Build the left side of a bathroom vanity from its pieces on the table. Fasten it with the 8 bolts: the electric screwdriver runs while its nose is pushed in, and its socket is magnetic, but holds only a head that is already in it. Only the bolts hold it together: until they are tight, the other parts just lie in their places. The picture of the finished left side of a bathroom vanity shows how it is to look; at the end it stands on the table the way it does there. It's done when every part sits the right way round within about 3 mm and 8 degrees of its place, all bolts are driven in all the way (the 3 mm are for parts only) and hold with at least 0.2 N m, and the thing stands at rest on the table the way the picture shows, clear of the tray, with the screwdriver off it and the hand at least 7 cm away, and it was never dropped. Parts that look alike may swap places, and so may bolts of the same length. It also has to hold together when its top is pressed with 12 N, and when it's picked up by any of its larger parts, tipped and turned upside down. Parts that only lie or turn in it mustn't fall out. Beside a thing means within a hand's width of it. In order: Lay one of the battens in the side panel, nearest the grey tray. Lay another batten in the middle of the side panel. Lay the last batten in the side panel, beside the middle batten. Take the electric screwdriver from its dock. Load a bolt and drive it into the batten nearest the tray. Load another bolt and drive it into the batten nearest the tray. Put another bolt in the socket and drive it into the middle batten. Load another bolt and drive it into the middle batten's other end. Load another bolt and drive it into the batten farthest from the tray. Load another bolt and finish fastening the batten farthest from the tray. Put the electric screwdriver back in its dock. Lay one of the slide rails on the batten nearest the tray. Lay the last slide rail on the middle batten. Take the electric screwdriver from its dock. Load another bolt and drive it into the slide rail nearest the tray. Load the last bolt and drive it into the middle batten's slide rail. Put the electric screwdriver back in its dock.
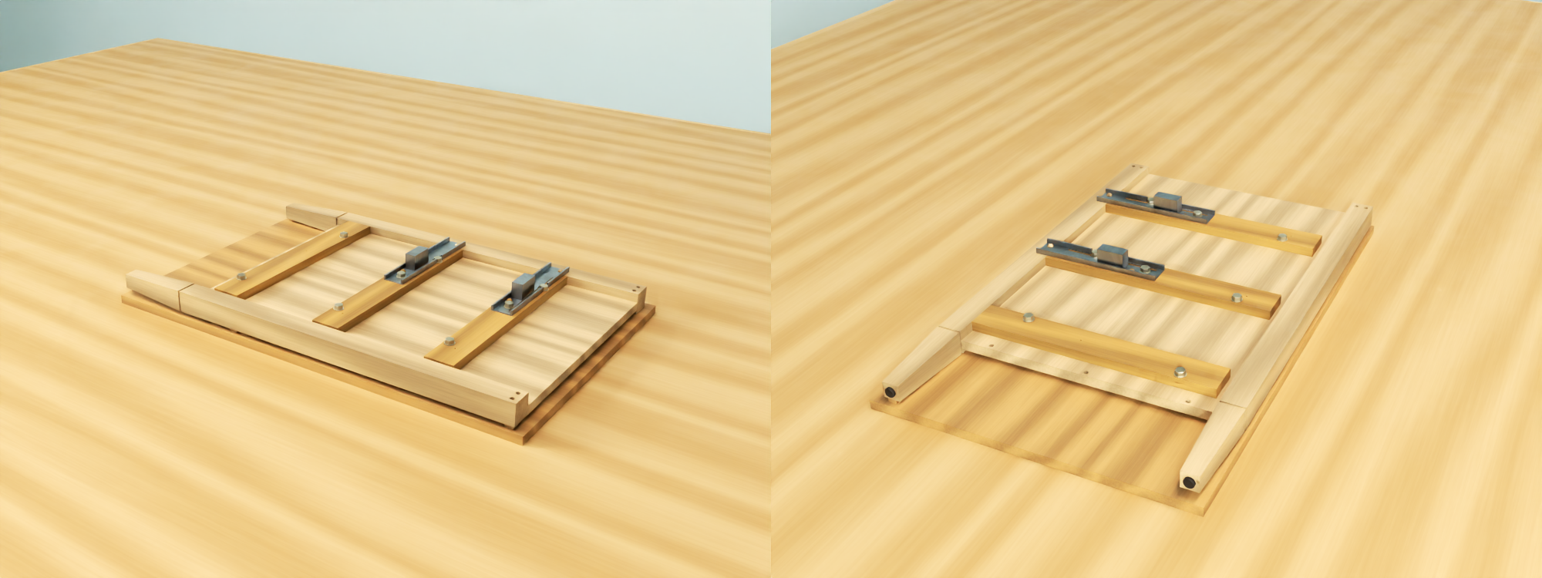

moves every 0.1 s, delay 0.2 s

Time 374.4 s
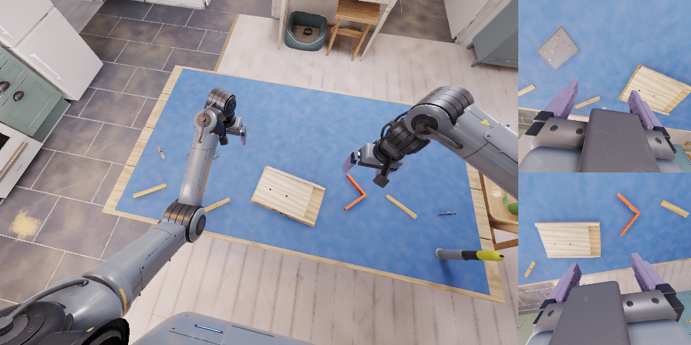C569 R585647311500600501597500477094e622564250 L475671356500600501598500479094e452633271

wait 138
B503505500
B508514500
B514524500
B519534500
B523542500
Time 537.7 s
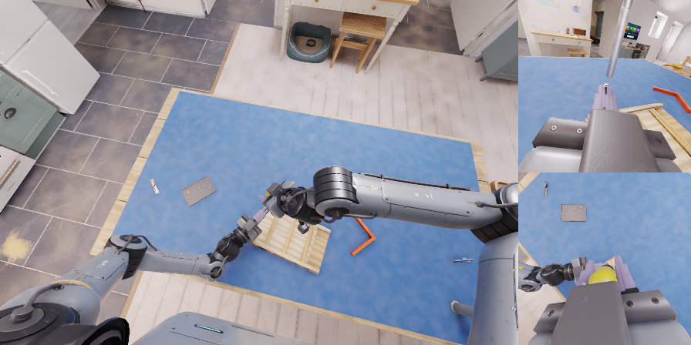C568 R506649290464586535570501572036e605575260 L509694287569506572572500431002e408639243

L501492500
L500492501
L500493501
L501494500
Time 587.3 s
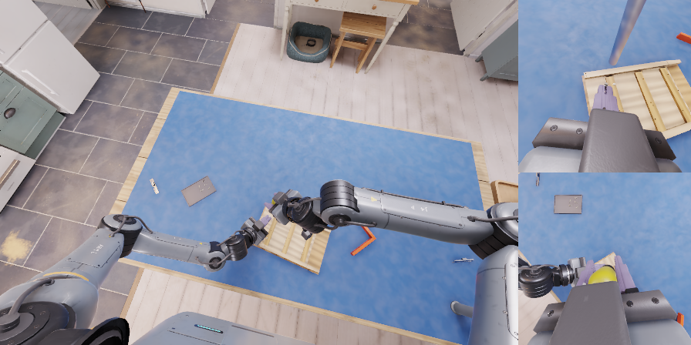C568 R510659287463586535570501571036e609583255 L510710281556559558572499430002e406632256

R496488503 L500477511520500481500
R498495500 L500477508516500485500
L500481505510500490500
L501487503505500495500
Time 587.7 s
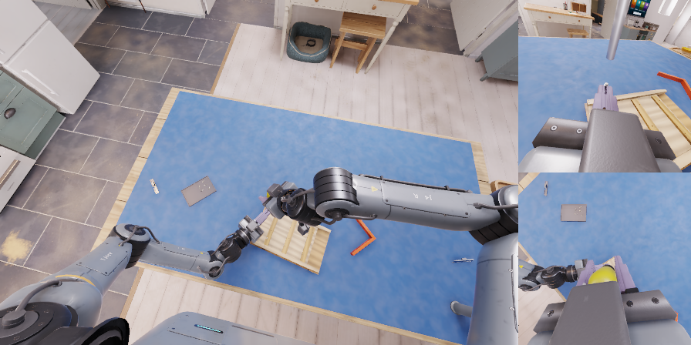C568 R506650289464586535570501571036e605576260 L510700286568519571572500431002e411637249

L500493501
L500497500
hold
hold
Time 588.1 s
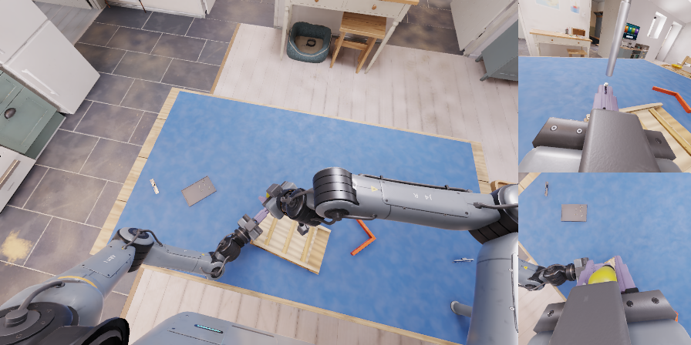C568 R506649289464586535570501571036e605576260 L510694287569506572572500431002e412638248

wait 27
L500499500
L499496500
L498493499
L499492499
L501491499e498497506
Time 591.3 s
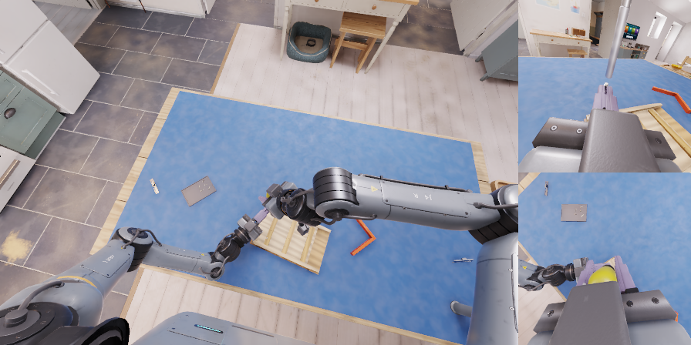C568 R506649289464586535570501571036e605576260 L510693287569506572572500431002e411638248

L501492500
L501494500
L500494500
L500493501
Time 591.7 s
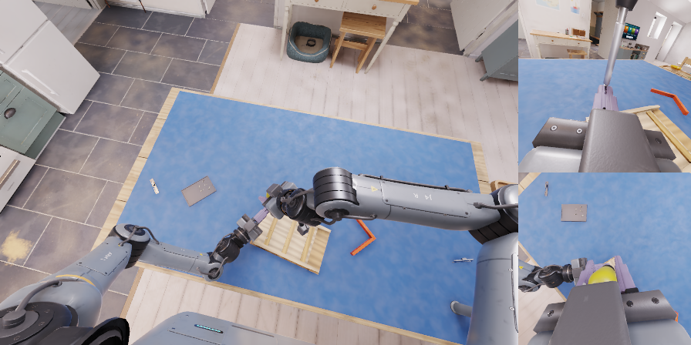C568 R506649289463586535570501571036e605576260 L510690287569506572572500431002e410636250

L500493501
R501502501500500500500 L500493501
L501495500
R500503500
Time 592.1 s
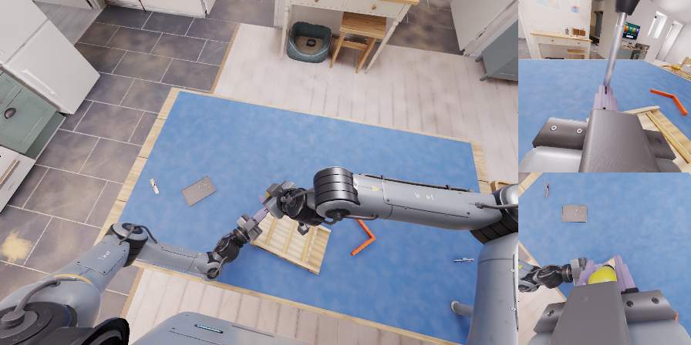C568 R506649289463586535570501571036e605576260 L510688287569507572572500431002e408635251

hold
L500498500
L500501500
L500504500
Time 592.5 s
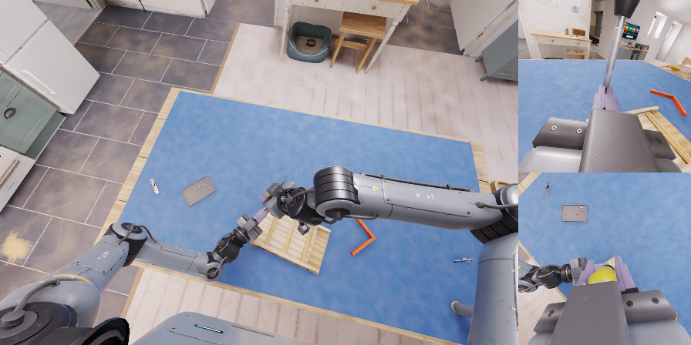C568 R506649289463586535570501571036e605576260 L510688287569507572572500431003e408635251

hold
hold
hold
hold
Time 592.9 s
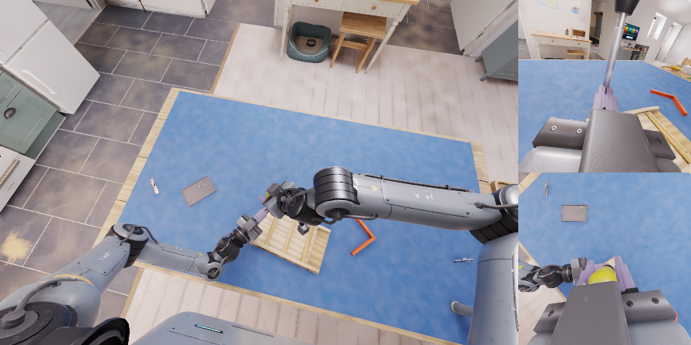C568 R506649289463586535570501571036e605576260 L510689287569506572572500431002e409636250

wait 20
L500500500500500500514
L500500500500500500512
hold
hold
hold
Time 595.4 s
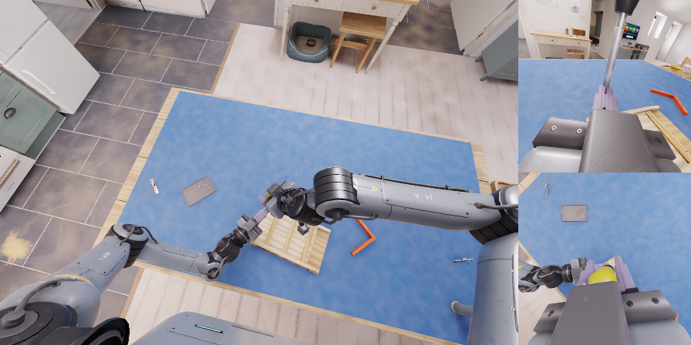C568 R506649289463586535570501571036e605576259 L510689287569507572572500431002e409636250

hold
L499499498
L495500493
L488501487
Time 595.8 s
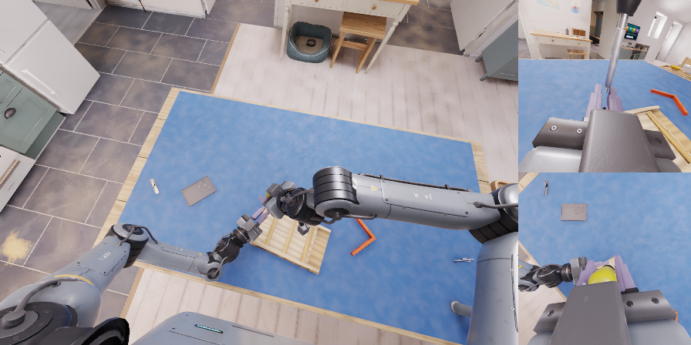C568 R506649289463586535570501571036e605576260 L510689287569506572572500431014e409636250

L480500481
R501500498 L474500480498500500504e476496483
R504504493 L471505484494501501500e467491482
R508510486 L469509495488502503500
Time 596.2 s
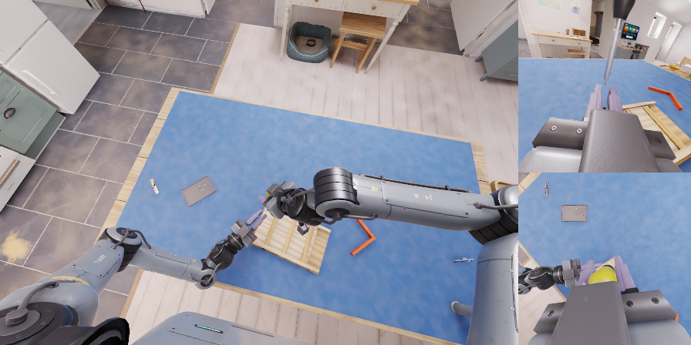C568 R506649289463586535570501571036e605577259 L503689280569507572572500431014e405636248

R512516478 L467513510480502505500
R516521472 L466515521474502507506
R519524467 L465515524471501508500
R519524465e523515469 L465515524471500508503
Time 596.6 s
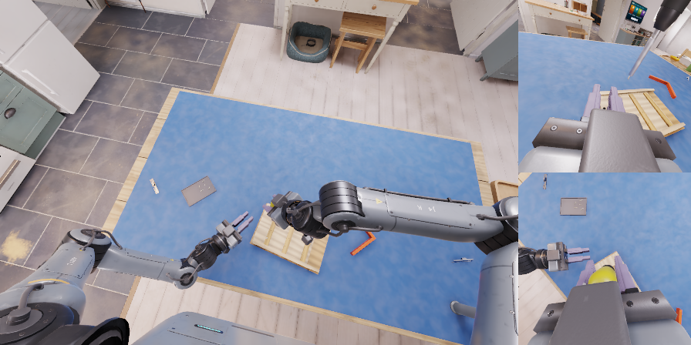C568 R510655281463586535570501571036e609580255 L489694281570527566571487430020e389628246

R519525465 L464516523471499509500
R519525466 L463515524471498511500
R518525466 L463514523471497512500
R515524470 L462514523472495513505
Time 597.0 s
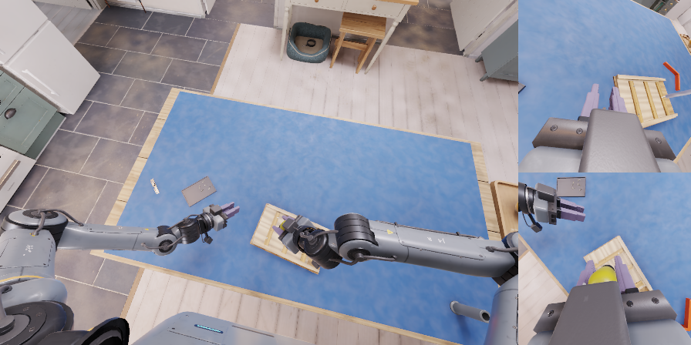C568 R519667266463586535570501571036e619588241 L474701291564561547574467442023e375609255

R512523479 L461514522473494514500e503479523
R508521488 L461512522473493515500
R504515496 L461511524474493516500
R501508500e499501501 L461511524475492517505
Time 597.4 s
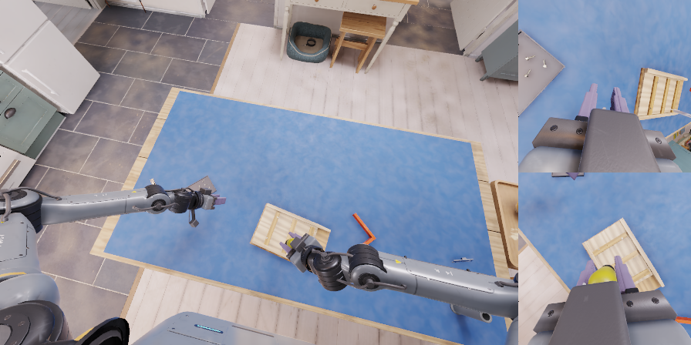C568 R525678255463586535570501571036e627594225 L457707300547586520585462463028e372596264

R500503501 L462511525476492519500
R500500500 L463511524477492520500
L465511521479492519500
L468511517482493517503e560508531
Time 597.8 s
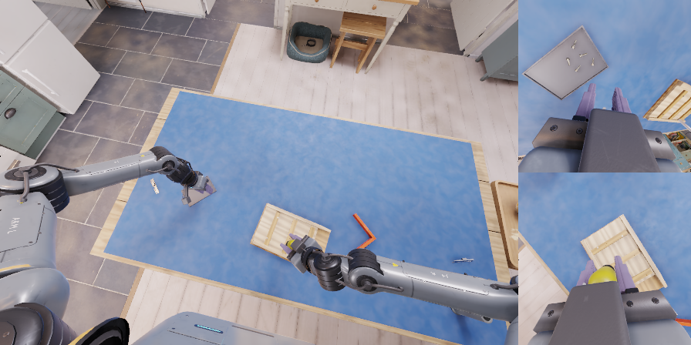C568 R525681255463586535570501571036e627595223 L439711311522597490596477486033e382595276

L477515513487495514500
L488516511493497509500
L496515505497499504500
L499511502
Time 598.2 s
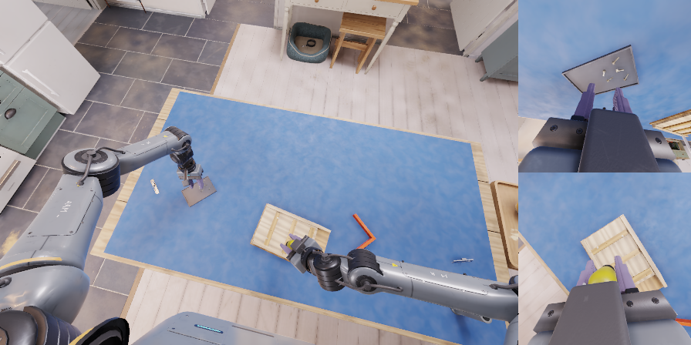C568 R525681254463586535570501571036e627596223 L426718317503595468600497500036e406600288

L500506501
hold
hold
hold
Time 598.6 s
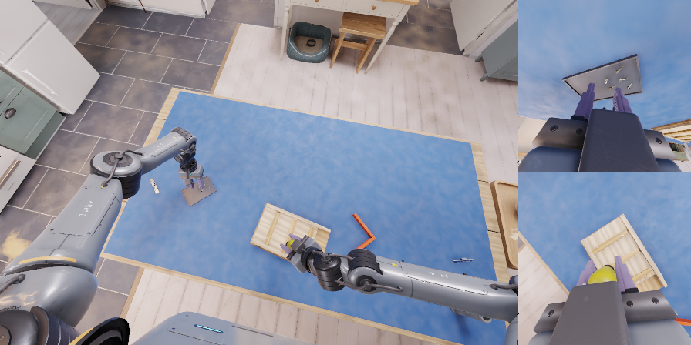C568 R525681254463586535570501571036e627596223 L425721318501594466600499500036e416604289

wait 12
L500501500500500501488
R500501500 L500503500500499501500
R500503499 L500506500500498500476
R499504499 L500509500500497500500
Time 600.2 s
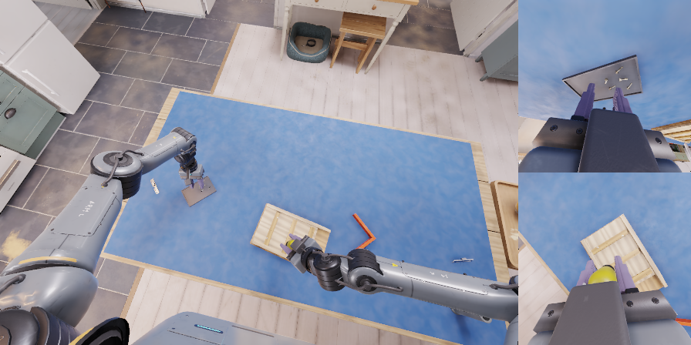C568 R525681254463586535570501571036e627596223 L425721318500594467600500500036e416605289

R500504499 L500512500500497500500
R500503500 L501510500500498500500e512509497
R500502500 L501507500500499500485
R499501502
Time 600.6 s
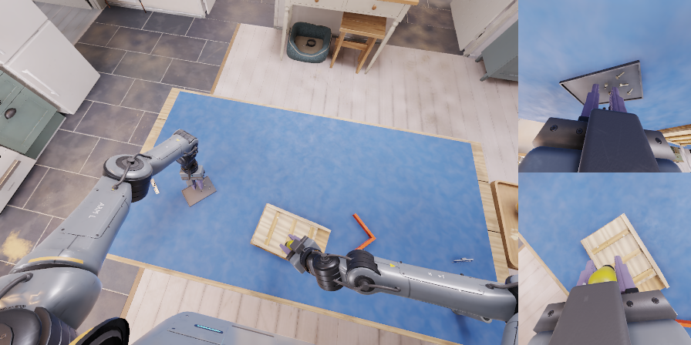C568 R525683254463586535570501571036e626597223 L425725318501594466600500504015e422608288

R499500502 L500502500
R499499500
R501499497
R502500498
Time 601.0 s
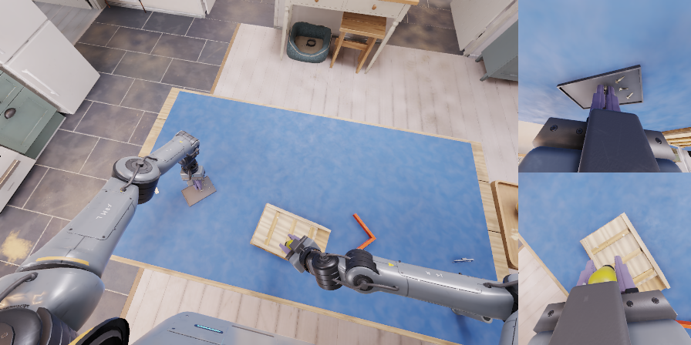C568 R525684254463587534570501571036e626597224 L426726318502594466600500505006e424609287

R502500502
R500500502 L500501499
R498499499 L500499499
R498499498 L497497498500501500500
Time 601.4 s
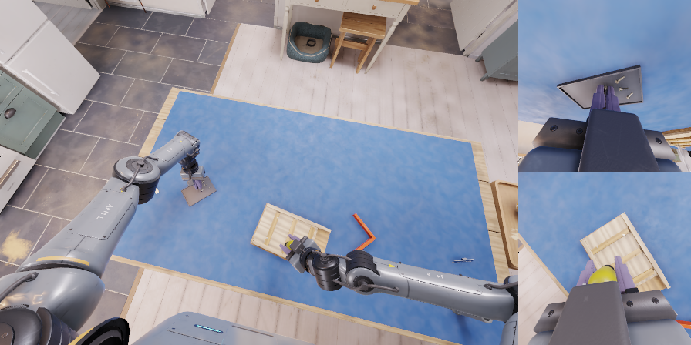C568 R525684254463586534570501571036e626597223 L426726318502594466600500505006e424609287

R500500499 L493495498500503500500
R501501500 L491497499500504500500
L494502500500503500500
L497505500
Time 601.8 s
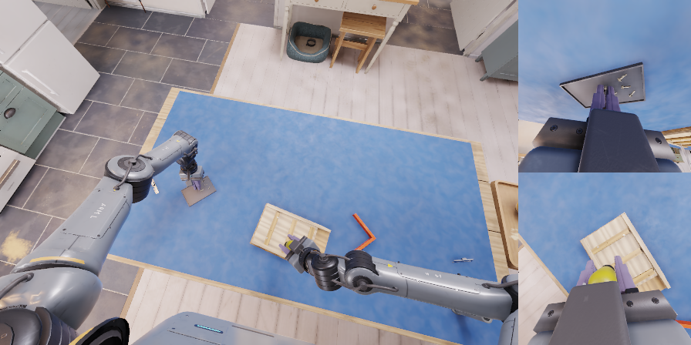C568 R525684254463586535570501571036e626598223 L424725317501594466600500503006e420608288

L499504499500501500514
L500502500500500500507
L500502500500500500500
hold
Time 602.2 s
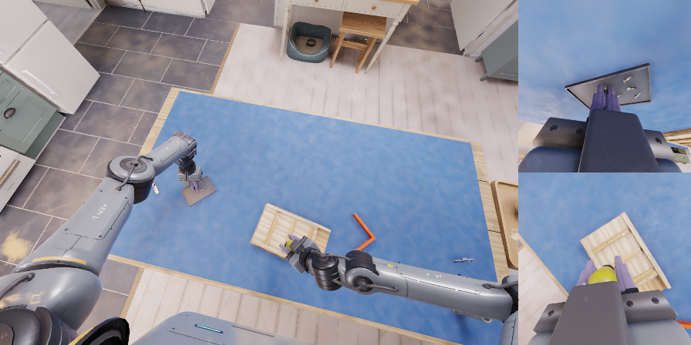C568 R525684254463586535570501571036e626598223 L422726317500594466600500499006e421609287

hold
hold
hold
hold
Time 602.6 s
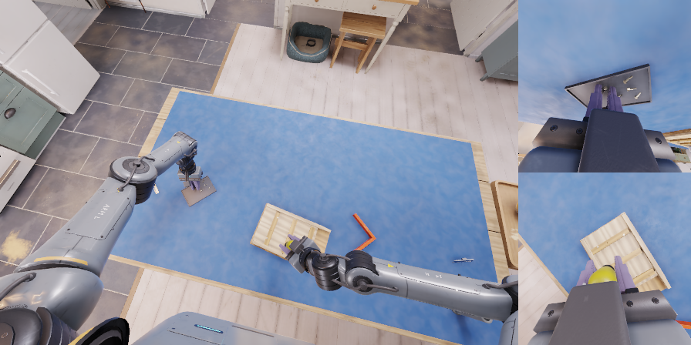C568 R525684254463586535570501571036e626598223 L422726317500594466600500499013e422609287

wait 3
L500499499
L500497499501500500506
R500499500 L499494498504500500500
L499492498508500500518
L499492498513500499500
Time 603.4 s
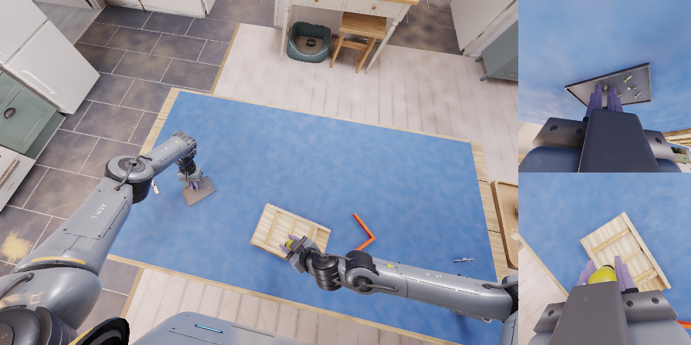C568 R525684254463586535570501571036e626598223 L422726317500594467600500499013e419608287

L501494497517500499505e442489478
L501496496517500499500
L501498497513500499500
L501499500507500500500
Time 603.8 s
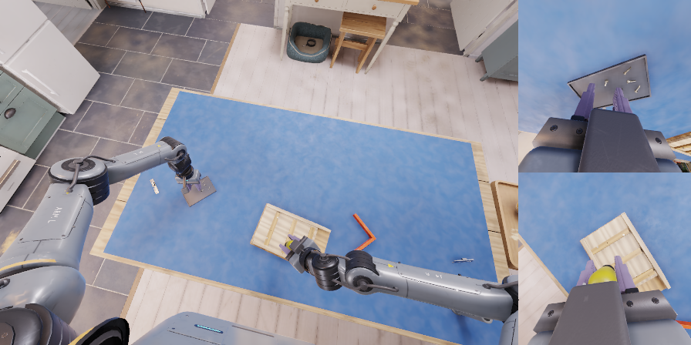C568 R525684254463586535570501571036e626598223 L422723316500599485600500499036e396602282

hold
hold
L500500499
hold
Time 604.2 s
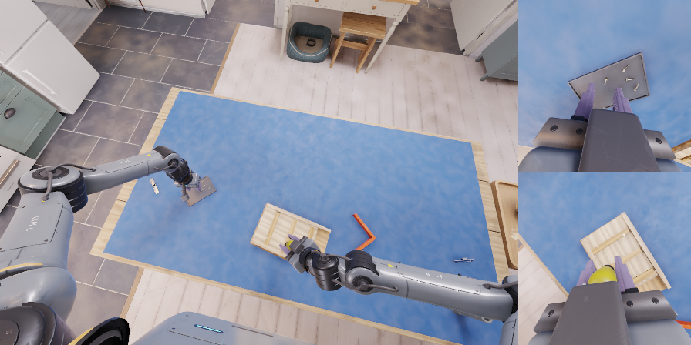C568 R525684254463586535570501571036e626597223 L422722316500600498600500499036e388600278

hold
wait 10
L500500500500500499493
R500502500 L500502500
R500505500 L499504500500501500478
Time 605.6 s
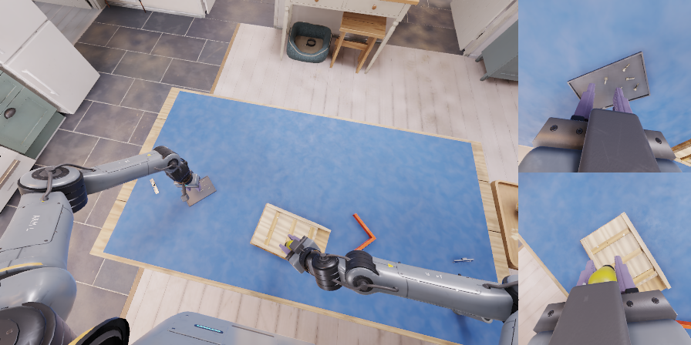C568 R525684254463586535570501571036e626597223 L422722315500600497600500499036e388600278

R500506500 L500506500500502500500
R501505501 L500509501500503500485
R501505501 L499510500
L501508500500501500500
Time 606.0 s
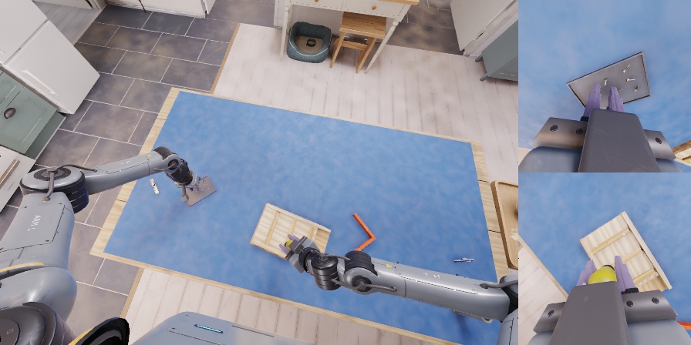C568 R525686254463586535570501571036e625598223 L422723316501600497600499498014e388601278

L500506500
R500503500 L500504500
hold
hold
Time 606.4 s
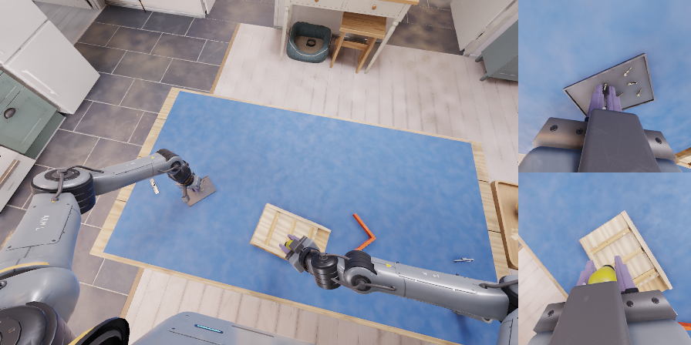C568 R525686254463586534570502571036e625598223 L422727316500600497600500496010e391603278

L500501500500500500490
R501503500
hold
hold
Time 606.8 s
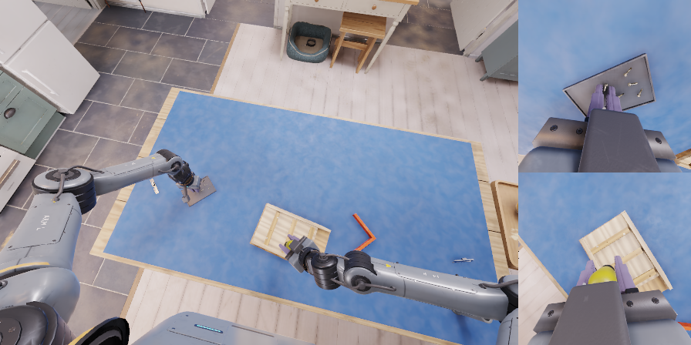C568 R525686254463586534570501571036e625599223 L422727316500600497600500496010e391603278

hold
hold
hold
hold
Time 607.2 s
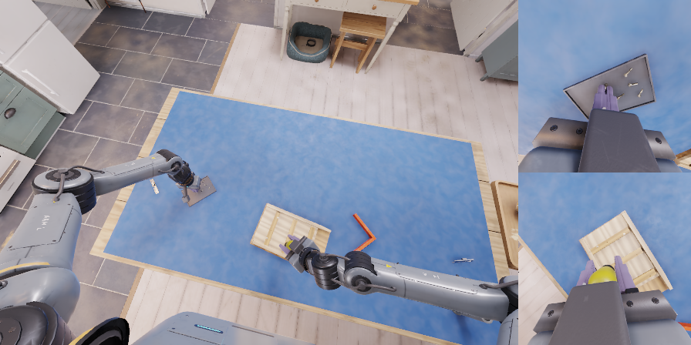C568 R525687254463586534570502571036e625598223 L422727316500600498600500496002e391603278

R501503500
hold
R501503500500500500500
hold
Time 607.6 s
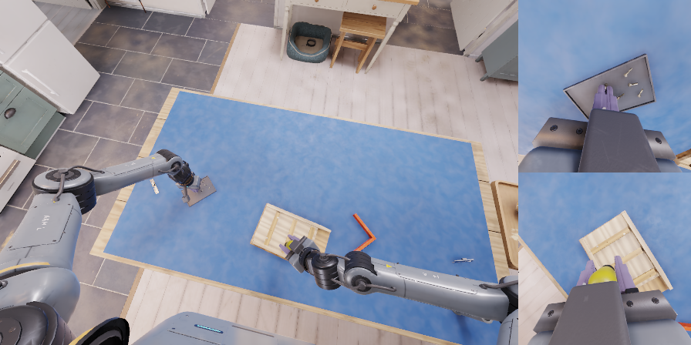C568 R525687254463586534570502571036e625598223 L422727316500600498600500496002e391603278

R500503500
hold
hold
hold
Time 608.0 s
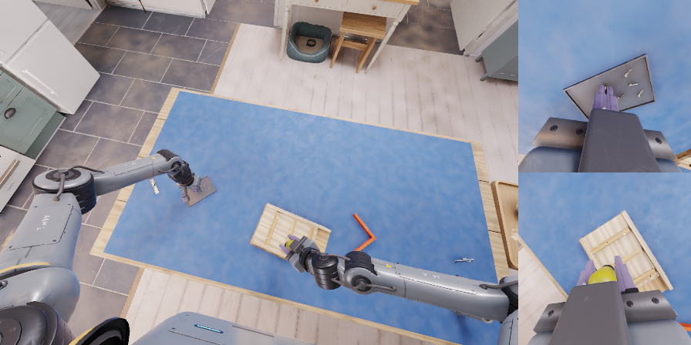C568 R525687254463586534570502571036e625599223 L422727316500600498600500496002e391603278

hold
R500503500
hold
R501503500
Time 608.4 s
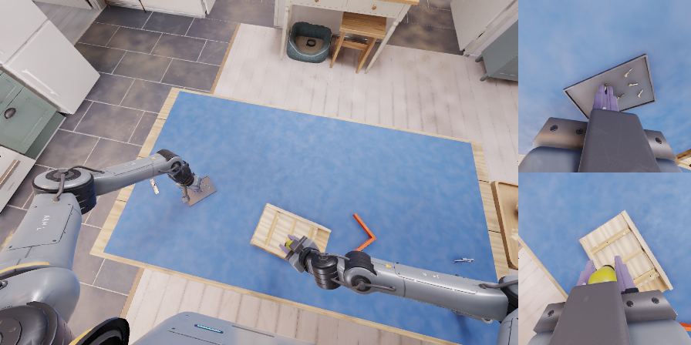C568 R525687254463586534570502571036e625599223 L422727316500600498600500496002e391603278

hold
hold
R500503500
hold
